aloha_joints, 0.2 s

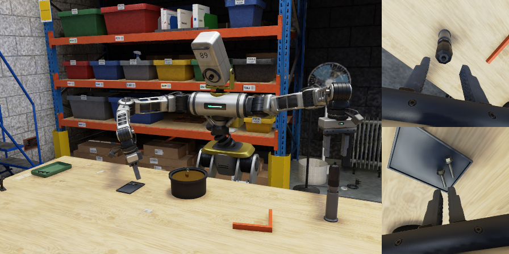R joints 91 48 -105 86 -76 77 82, 467 -242 48, -15 16 -98, -74 -67 0, 10. L joints 118 60 -111 45 -83 102 13, 460 573 250, 0 0 -100, 50 -86 0, 50. Torso joints 331. Base. Camera 1634 596 602, -88 -42 -23, -43 90 -3
[2.058, 1.055, -1.933, 0.789, -1.452, 1.785, 0.233, 0.45, 1.583, 0.837, -1.832, 1.500, -1.322, 1.342, 1.438, 0.09, 0.331, 0.000, 0.000, 0.000]

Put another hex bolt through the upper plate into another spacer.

[2.058, 1.055, -1.933, 0.789, -1.451, 1.785, 0.233, 0.45, 1.554, 0.830, -1.842, 1.505, -1.353, 1.306, 1.431, 0.09, 0.331, 0.000, 0.000, 0.000]
